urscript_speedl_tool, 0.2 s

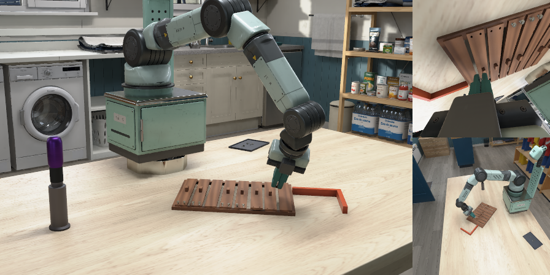R 191 422 1253, -16 85 50, -97 -24 9, 6. Camera 1243, 0 24 97, 100 -1 0

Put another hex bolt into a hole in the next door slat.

speedl(in_tool([0.169, 0.117, -0.054, 0.39, -0.25, -0.18]), a=5)
rq_move(255)
